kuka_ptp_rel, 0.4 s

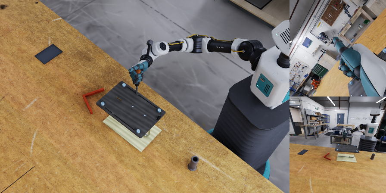R joints 27 57 97 117 -36 41, 588 -330 360, 28 96 6, 96 -29 4, 0, tips 64 96 80, 22 31 65, 5 28 63, -11 30 66, -28 38 70. Torso joints 287. Base. Camera 1193 520 1703, -35 -47 -81, -84 54 5

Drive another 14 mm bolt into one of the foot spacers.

PTP_REL {A1 0.26, A2 1.18, A3 0.49, A4 0.40, A5 0.24, A6 0.96}
